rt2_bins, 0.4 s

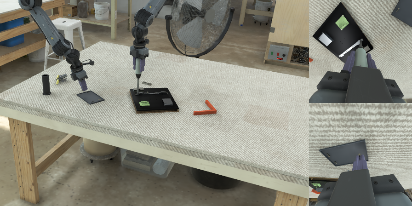R 82 -236 805, 9 27 -96, -96 26 -2, 2. L 336 -61 949, 0 1 -100, -100 0 0, 35. Base. Camera 1470 -1508 1663, -51 73 -45, 80 60 6

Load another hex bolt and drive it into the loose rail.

0 157 134 135 109 101 167 255 128 128 127 128 128 128 254 128 128 128
